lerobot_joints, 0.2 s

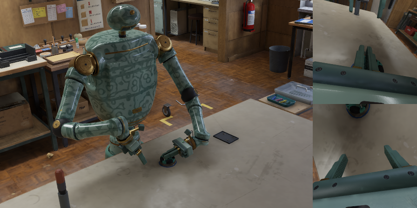R joints 31 40 -31 106 -147 108 92, 431 -199 864, 0 42 -91, 100 1 0, 90. L joints 41 12 -54 54 144 -77 95, 444 -49 813, -17 -97 -19, -98 18 0, 6. Torso joints 338. Base. Camera 1682 -1003 1797, -73 54 -41, 61 79 -4
{"right_j1.pos": 31.1, "right_j2.pos": 40.5, "right_j3.pos": -31.0, "right_j4.pos": 106.5, "right_j5.pos": -146.7, "right_j6.pos": 108.3, "right_j7.pos": 92.5, "right_grip.pos": 82, "left_j1.pos": 40.6, "left_j2.pos": 11.8, "left_j3.pos": -54.0, "left_j4.pos": 53.7, "left_j5.pos": 143.7, "left_j6.pos": -76.5, "left_j7.pos": 95.5, "left_grip.pos": 6, "t1.pos": 338.2, "forward.pos": 0.0, "left.pos": 0.0, "turn_left.pos": 0.0}

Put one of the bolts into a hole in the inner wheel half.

{"right_j1.pos": 31.1, "right_j2.pos": 40.5, "right_j3.pos": -31.0, "right_j4.pos": 106.5, "right_j5.pos": -146.7, "right_j6.pos": 108.3, "right_j7.pos": 92.5, "right_grip.pos": 82, "left_j1.pos": 40.6, "left_j2.pos": 11.5, "left_j3.pos": -53.9, "left_j4.pos": 52.9, "left_j5.pos": 143.7, "left_j6.pos": -76.8, "left_j7.pos": 95.1, "left_grip.pos": 5, "t1.pos": 338.3, "forward.pos": -0.1, "left.pos": -0.1, "turn_left.pos": 0.0}
